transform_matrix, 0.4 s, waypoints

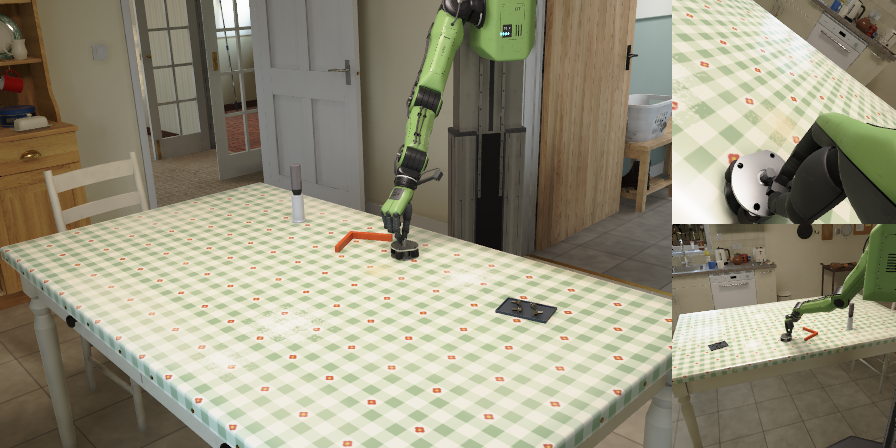R 564 -450 47, 2 4 -100, 71 -71 -1, 0, tips 16 33 124, 17 52 125, 7 45 63, -10 43 56. Base. Camera 2306 -765 686, -95 7 -32, 10 99 -5
matrix: 0.706 0.708 0.024 0.564 0.707 -0.707 0.037 -0.450 0.043 -0.009 -0.999 0.047; gripper: 0.000; thumb: 0.016 0.033 0.124; index: 0.017 0.052 0.125; middle: 0.007 0.045 0.063; ring: -0.010 0.043 0.056
base: 0.000 0.000 0.000

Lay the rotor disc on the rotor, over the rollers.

matrix: 0.719 0.692 0.071 0.562 0.690 -0.722 0.049 -0.450 0.085 0.014 -0.996 0.044; thumb: 0.017 0.044 0.121; index: 0.019 0.042 0.120
